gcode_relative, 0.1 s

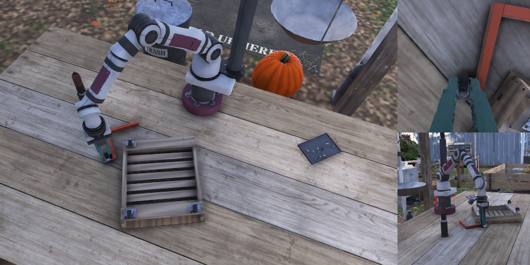R 392 -236 37, 2 3 -100, -73 68 0, 16. Camera 806 200 986, -54 -13 -83, -33 94 7

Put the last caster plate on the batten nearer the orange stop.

G91 G1 X0.3 Y-0.1 Z-1.2
